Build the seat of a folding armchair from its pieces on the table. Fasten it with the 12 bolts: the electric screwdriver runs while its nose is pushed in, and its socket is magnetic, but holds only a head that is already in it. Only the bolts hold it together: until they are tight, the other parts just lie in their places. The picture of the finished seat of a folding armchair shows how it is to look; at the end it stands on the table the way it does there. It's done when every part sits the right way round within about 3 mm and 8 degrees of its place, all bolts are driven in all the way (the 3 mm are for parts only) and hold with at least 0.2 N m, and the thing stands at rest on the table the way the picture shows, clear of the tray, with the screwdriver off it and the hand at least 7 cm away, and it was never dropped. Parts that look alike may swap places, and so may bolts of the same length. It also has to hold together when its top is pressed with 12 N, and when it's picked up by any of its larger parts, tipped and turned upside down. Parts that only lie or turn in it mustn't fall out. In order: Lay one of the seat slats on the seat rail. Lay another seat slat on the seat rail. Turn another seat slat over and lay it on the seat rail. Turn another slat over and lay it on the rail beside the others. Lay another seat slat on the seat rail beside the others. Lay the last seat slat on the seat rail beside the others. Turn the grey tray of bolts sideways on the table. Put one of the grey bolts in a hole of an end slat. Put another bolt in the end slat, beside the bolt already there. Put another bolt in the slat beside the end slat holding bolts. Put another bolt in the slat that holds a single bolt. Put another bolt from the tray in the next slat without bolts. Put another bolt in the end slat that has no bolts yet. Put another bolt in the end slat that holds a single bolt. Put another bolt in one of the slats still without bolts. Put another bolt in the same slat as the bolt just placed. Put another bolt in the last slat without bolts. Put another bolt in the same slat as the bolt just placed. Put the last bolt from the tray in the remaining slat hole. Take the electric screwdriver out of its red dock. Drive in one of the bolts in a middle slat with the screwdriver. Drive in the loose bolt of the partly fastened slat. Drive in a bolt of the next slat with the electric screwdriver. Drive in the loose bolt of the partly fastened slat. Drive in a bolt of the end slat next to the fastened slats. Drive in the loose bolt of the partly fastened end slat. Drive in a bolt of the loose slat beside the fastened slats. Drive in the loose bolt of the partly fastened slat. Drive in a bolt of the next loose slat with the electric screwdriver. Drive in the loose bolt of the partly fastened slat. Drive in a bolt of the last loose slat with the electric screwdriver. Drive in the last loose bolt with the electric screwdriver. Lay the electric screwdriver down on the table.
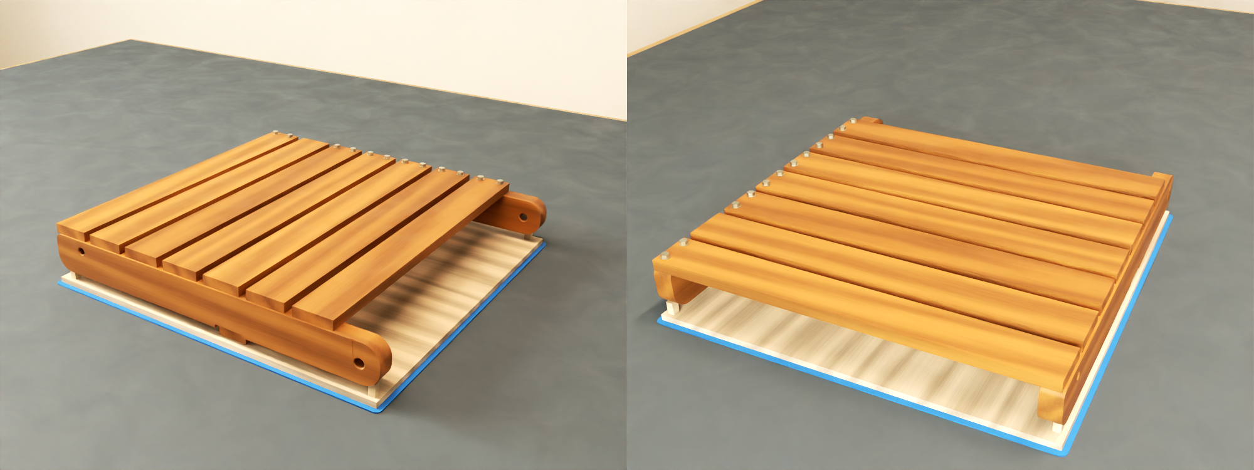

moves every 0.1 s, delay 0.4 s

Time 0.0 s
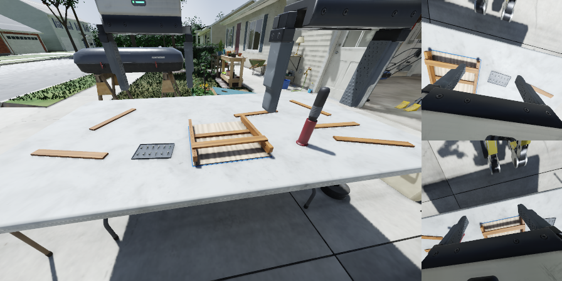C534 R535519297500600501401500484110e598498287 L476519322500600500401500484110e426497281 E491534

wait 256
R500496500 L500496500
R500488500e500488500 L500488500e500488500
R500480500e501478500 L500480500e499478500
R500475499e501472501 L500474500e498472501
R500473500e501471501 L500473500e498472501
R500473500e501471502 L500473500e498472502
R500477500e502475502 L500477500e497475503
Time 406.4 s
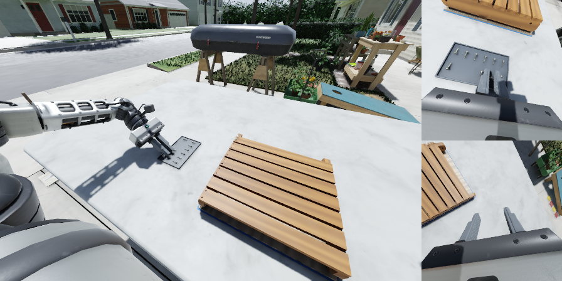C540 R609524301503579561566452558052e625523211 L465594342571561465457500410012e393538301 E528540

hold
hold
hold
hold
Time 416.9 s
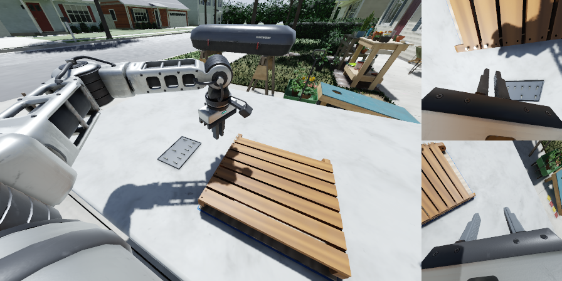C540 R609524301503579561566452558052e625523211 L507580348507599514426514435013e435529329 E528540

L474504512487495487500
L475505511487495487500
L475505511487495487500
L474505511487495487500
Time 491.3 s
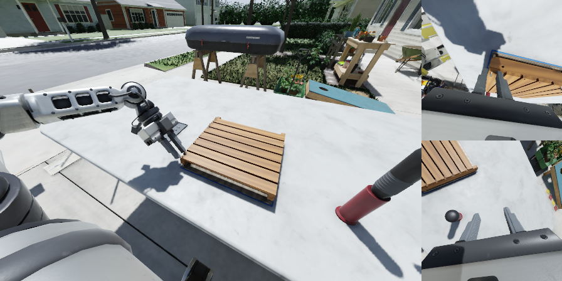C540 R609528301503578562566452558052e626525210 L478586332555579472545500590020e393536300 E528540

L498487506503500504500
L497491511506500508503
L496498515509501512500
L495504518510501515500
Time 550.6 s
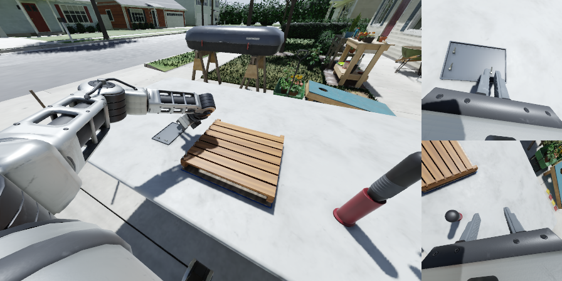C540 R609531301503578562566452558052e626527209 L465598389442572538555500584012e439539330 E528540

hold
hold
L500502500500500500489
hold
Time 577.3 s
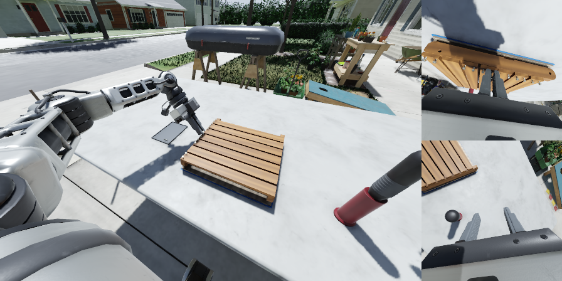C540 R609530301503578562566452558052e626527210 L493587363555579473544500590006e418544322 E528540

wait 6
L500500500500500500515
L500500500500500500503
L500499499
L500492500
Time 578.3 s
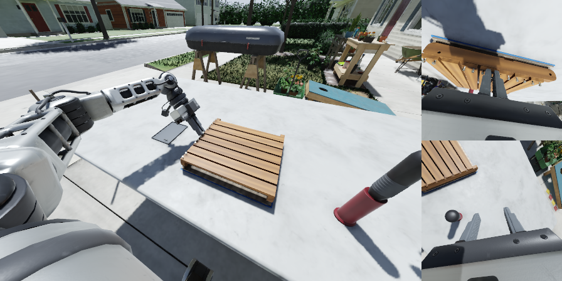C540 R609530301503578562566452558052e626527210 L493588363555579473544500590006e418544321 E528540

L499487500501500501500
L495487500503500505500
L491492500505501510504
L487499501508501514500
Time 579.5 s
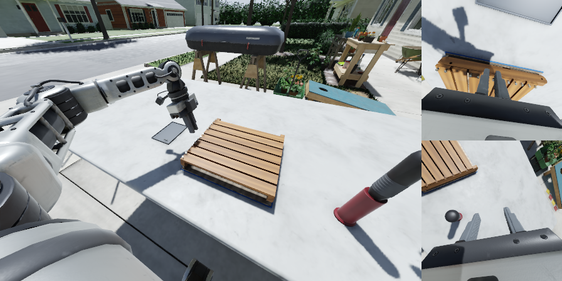C540 R609530301503579562566452558052e626527210 L485586363527596488545498589013e417539321 E528540

L484505501509500517500
L484505502509500517500
L484504502509501517500
L484504501509501518500
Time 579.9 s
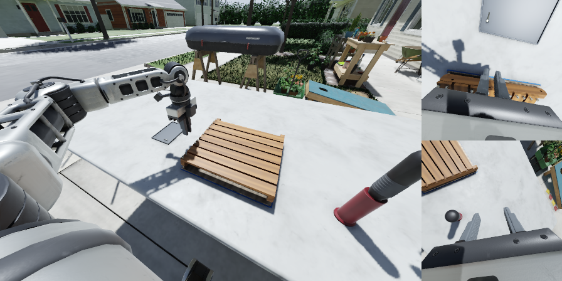C540 R609530301503579562566452558052e626527210 L478588364502600502547497588013e417537322 E528540

L485503501509501518500
L485503501509500517500
L484503501508500517500
L484503501508500517500e509499504
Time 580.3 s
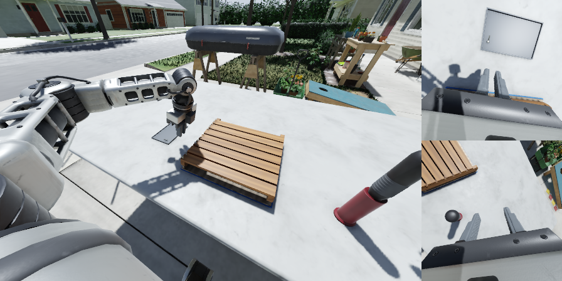C540 R609530301503578562566452558052e626527210 L471590365477596516549497587013e419537323 E528540

L486505501508501516497
L488511502506501511500
L490516502503500506500
L494511502501500503500
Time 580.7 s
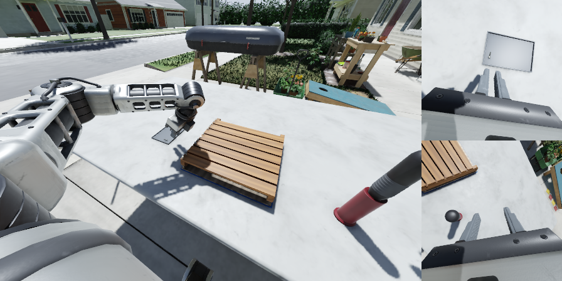C540 R609530301503578562566452558052e626527210 L464591365454584528550499587013e422538324 E528540

hold
hold
hold
hold
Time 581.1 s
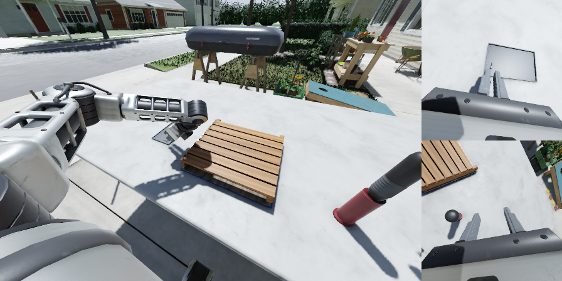C540 R609531301503579562566452558052e626527209 L459596366441573535550500586009e424540325 E528540

hold
hold
hold
hold
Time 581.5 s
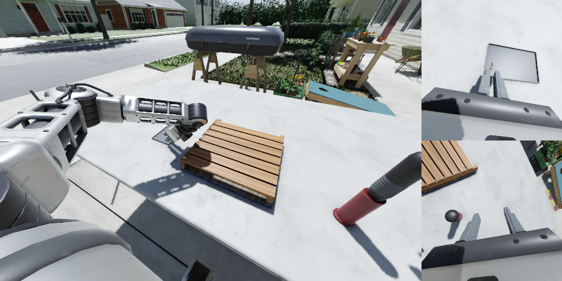C540 R609531301503579562566452558052e626527209 L458597366440572535551500586009e425540325 E528540

hold
hold
hold
hold
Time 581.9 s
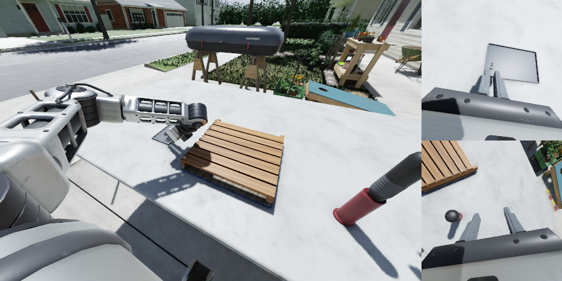C540 R609531301503578562566452558052e626527209 L458597366440572535551500586009e425540325 E528540

hold
hold
hold
hold
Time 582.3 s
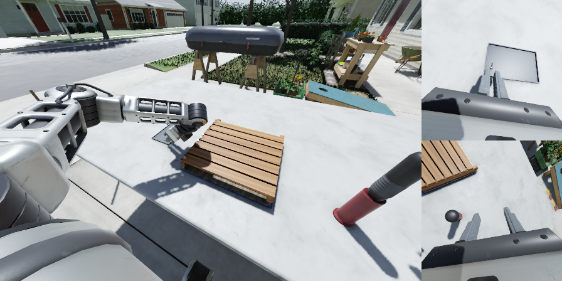C540 R609531301503578562566452558052e626527209 L458597366440572535551500586009e425540325 E528540

hold
hold
hold
hold
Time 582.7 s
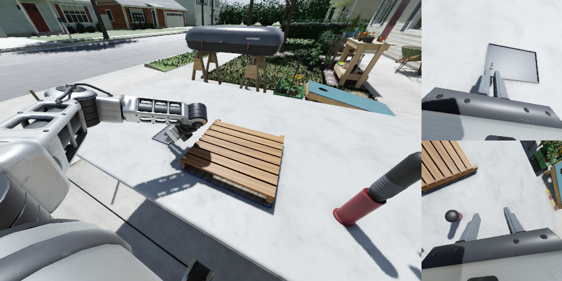C540 R609531301503578562566452558052e626527209 L458597366440572535551500586009e425540325 E528540

hold
hold
hold
hold
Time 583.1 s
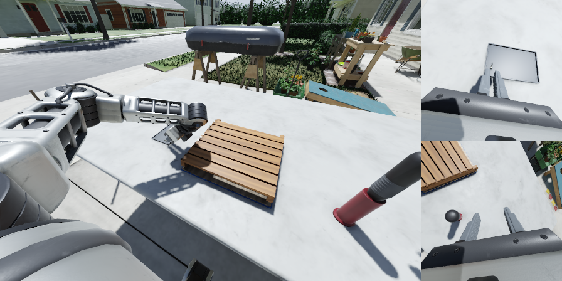C540 R609531301503578562566452558052e626527209 L458597366440572535551500586009e425540325 E528540

hold
hold
hold
hold
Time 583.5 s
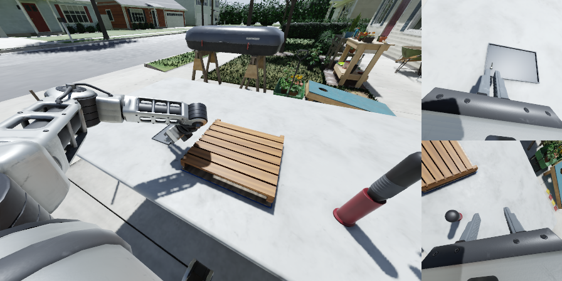C540 R609531301503578562566452558052e626527209 L458597366440572535551500586009e425540325 E528540

hold
hold
L495501502500497500500
L488503506500493500500
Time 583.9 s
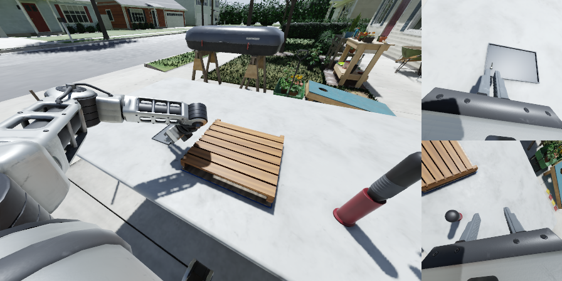C540 R609531301503578562566452558052e626527209 L458597366440572535551500586009e425540325 E528540

L485505508500492500500
L486507507500493500500
L491505504500496500500
L497503502
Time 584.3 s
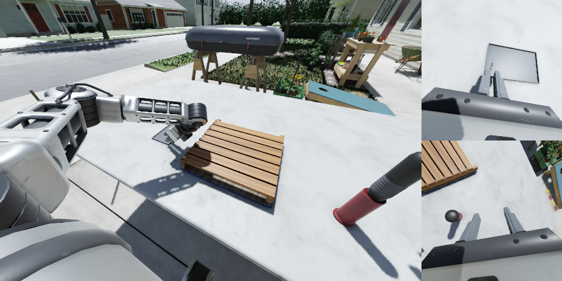C540 R609531301503578562566452558052e626527209 L458597366440572534549500587009e424540325 E528540

L501501502
L502500503
L502500502
L501501500
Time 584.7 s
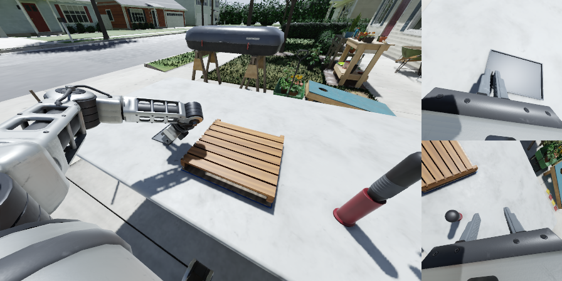C540 R609531301503578562566452558052e626527209 L452600369436572528541500591009e424541325 E528540

hold
L499502500
L499503500
L500503500500499500500
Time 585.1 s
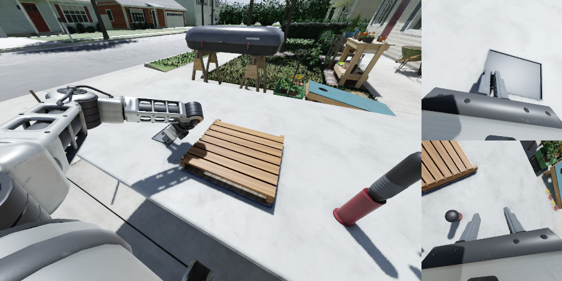C540 R609531301503578562566452558052e626527209 L453600370436572528541500591009e424541325 E528540

hold
hold
L500502500500501500491
hold
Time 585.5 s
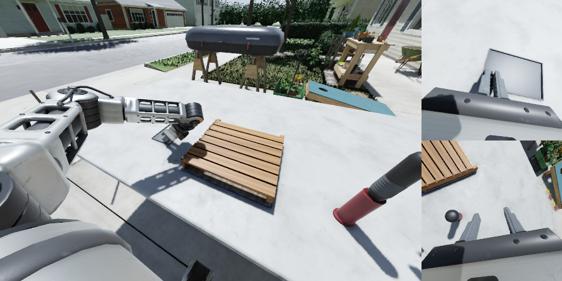C540 R609531301503578562566452558052e626527209 L452601370437572528541500591009e424542325 E528540

hold
hold
hold
hold
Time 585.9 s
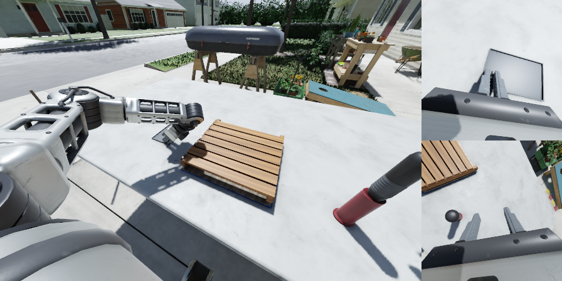C540 R609531301503578562566452558052e626527210 L452601370436572528540500592007e425542325 E528540

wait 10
L501498500500500499500
L502489500499500498500
L504481500498500496500
L509483499496500491500
L514491499493500487500
L518495499492500484500
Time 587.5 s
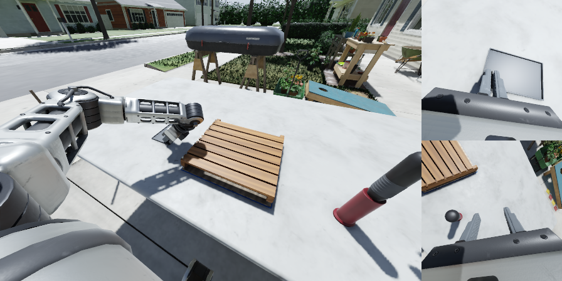C540 R609531301503579562566452558052e626527209 L453600370437572528540500591006e424542325 E528540

L519495500492500483500
L519495499492500483500
L520496499492500483500
L520496499492501483500
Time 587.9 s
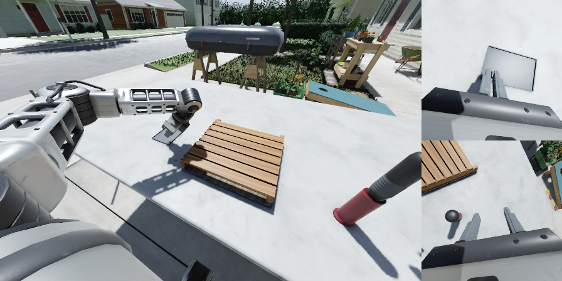C540 R609531301503578562566452558052e626527209 L457594370448583522541501591006e422539324 E528540

L520495499492501483500
L520494499492500483500
L520494499492500483500
L520494499492501483500
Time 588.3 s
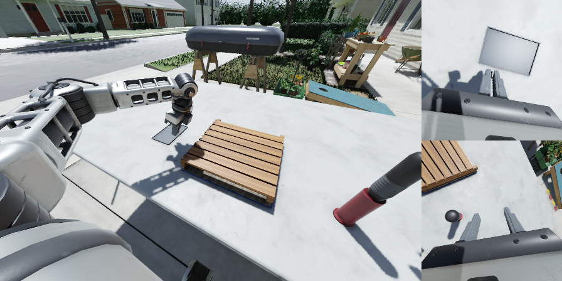C540 R609531301503578562566452558052e626527209 L466592369471595512541501591006e421538324 E528540

L520493499492501483500
L521493498492500482500
L521493498492500482500
L519493499492500483500e501501501
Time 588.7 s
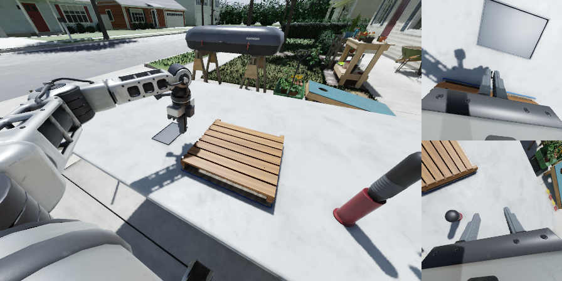C540 R609531301503578562566452558052e626527209 L474590369495600500542502591006e421539324 E528540

L519492499492501483500
L520491499492501483500
L520491499492500483500
L519493499493500483500
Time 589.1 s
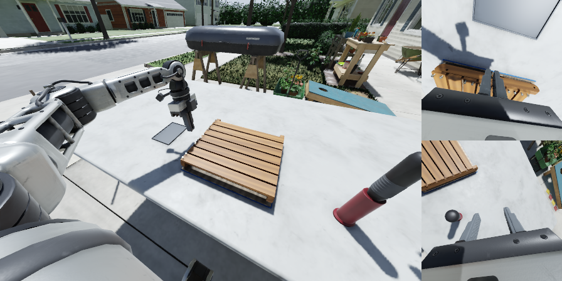C540 R609530301503578562566452558052e626527209 L483587368521597488543502590006e421540324 E528540

L516496500494500485500
L511507499496500490500
L506514499498500495500
L502510500499500498500
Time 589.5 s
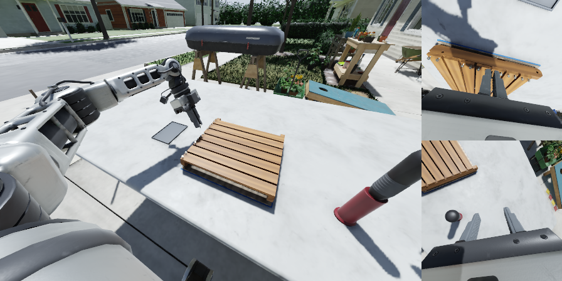C540 R609529301503578562566452558052e626526210 L491582368544587477544501590006e422540324 E528540

hold
L500500500
hold
hold
